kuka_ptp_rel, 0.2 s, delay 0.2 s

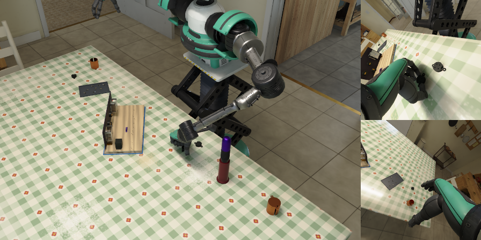R joints 66 140 -49 131 120 -50 0, 317 -440 319, 0 0 -100, 100 0 0, 96, tips 15 -12 123, 21 106 124, 4 106 125, -13 107 122, -28 104 102. L joints 93 76 -117 101 126 -59 -103, 361 298 -4, 0 -1 -100, 30 95 -1, 13, tips 17 -26 106, 17 -65 108, 6 -44 74, -10 -40 66, -22 -39 60. Torso joints 230. Base. Camera 989 1219 1069, -43 -64 -63, -83 56 -1

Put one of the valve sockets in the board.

L: GRIP(0.0)
L: SET_thumb({thumb_x 0.5, thumb_y -1.2, thumb_z -0.3})
L: SET_middle({middle_x 0.0, middle_y -0.1, middle_z -2.3})
L: SET_ring({ring_x 0.0, ring_y -0.1, ring_z -2.3})
L: SET_little({little_x -0.5, little_y 0.2, little_z -2.5})
